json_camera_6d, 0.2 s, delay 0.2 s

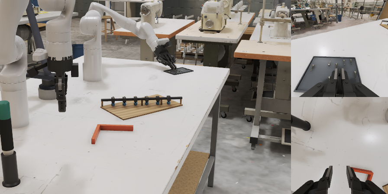R -255 16 1206, -1 95 31, -15 -30 94, 34. L 157 -179 2271, 53 73 -43, -77 19 -61, 6. Camera 1326, 1 -95 -31
{"right": {"position": [-0.255, 0.016, 1.206], "rotation": [-0.989, 0.034, -0.146, -0.149, -0.304, 0.941], "gripper": 0.034}, "left": {"position": [0.157, -0.179, 2.271], "rotation": [0.364, -0.656, -0.661, -0.768, 0.190, -0.611], "gripper": 0.006}}

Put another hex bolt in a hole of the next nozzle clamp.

{"right": {"position": [-0.255, 0.016, 1.206], "rotation": [-0.989, 0.034, -0.146, -0.150, -0.304, 0.941], "gripper": 0.034}, "left": {"position": [0.148, -0.185, 2.212], "rotation": [0.368, -0.550, -0.750, -0.833, 0.164, -0.529], "gripper": 0.005}}
